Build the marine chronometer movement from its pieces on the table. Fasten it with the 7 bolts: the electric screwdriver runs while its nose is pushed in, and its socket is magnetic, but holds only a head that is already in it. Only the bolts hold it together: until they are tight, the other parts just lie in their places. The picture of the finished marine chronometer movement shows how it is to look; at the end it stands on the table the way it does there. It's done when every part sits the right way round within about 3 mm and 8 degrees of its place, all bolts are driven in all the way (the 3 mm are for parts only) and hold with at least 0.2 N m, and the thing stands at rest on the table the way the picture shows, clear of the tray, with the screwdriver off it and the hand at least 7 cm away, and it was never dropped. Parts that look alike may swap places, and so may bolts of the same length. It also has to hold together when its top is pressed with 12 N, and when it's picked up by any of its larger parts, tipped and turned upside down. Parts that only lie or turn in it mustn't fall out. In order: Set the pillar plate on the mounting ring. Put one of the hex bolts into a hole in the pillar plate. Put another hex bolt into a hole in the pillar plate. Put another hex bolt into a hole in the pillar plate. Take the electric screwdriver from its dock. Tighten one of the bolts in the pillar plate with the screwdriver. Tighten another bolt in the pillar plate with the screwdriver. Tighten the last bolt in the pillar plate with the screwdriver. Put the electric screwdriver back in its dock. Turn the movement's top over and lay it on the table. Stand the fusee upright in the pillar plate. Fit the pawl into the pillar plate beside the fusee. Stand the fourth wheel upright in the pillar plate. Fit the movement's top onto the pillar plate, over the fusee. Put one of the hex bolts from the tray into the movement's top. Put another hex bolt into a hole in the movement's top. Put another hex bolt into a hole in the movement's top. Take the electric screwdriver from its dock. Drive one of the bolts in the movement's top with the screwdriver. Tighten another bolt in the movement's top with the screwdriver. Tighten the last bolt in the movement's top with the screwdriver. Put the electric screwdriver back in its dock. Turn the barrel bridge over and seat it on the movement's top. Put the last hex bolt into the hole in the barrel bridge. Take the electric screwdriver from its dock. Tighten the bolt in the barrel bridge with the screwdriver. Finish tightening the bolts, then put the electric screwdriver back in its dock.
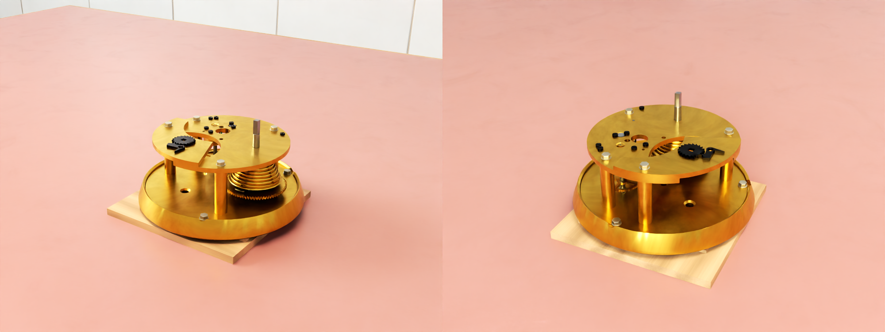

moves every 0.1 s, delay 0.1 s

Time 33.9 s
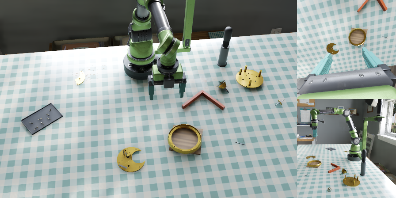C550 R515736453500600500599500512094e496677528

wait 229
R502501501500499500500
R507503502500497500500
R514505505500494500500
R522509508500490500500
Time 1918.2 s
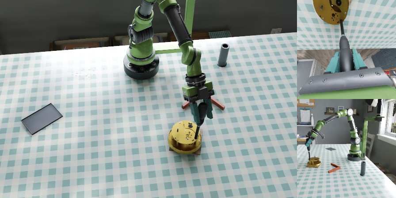C550 R548752438523582447592500540039e503676534

R501500500
R501500500
hold
R500501500
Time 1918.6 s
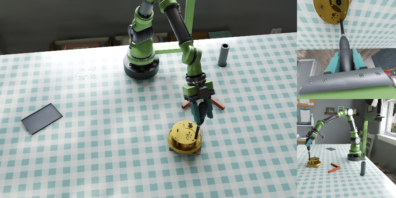C550 R548752438522582447592500539039e503676534

R501502500
R501503500
R500505500
R500505500
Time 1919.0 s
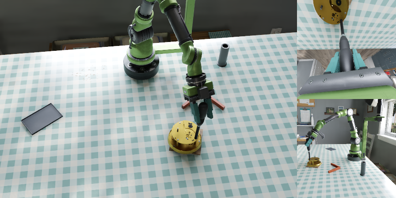C550 R548752438522582447592501539039e503676534

R500505500
R500505500
hold
hold
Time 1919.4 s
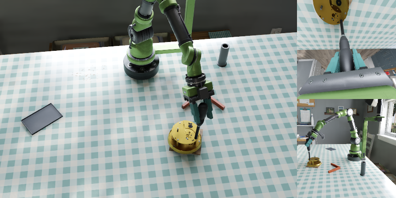C550 R548752438523582447592500540039e503676534

hold
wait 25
R500502500
R500498500
R500494500
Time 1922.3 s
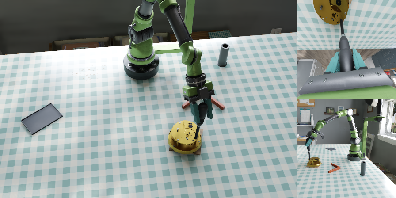C550 R548752438522582447592500539039e503676534

R500490502
R502486506
R504489511
R505496515
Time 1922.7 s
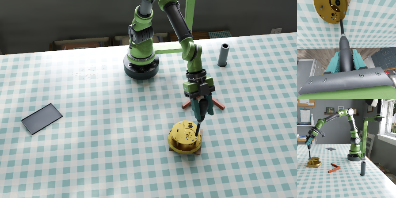C550 R548748440523582447592500539039e502676536

R505501516
R504505511
R502506505
R501505502
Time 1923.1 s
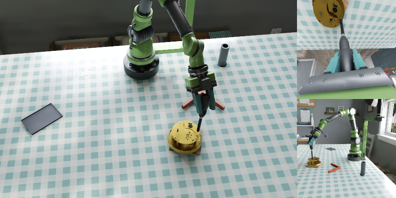C550 R550749446523582447592500539039e501674540

R500504501
R500503501
R500503501
R500504500
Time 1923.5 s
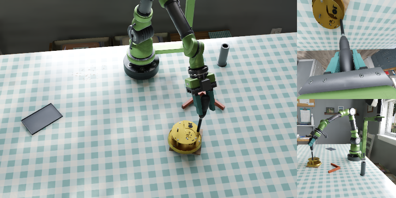C550 R550750446523582447592500539039e502675539

R500505500
R500505500
R500506500
hold
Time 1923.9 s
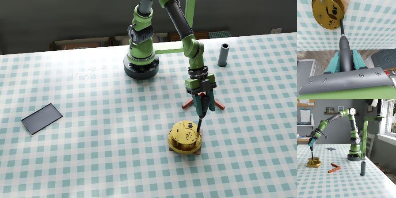C550 R550751446523582447592500539039e502675539

R500505500
hold
hold
hold
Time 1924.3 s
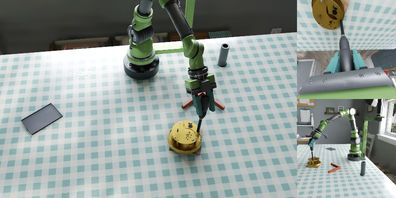C550 R550751446523582447592500540039e502675539

hold
hold
hold
R500503500
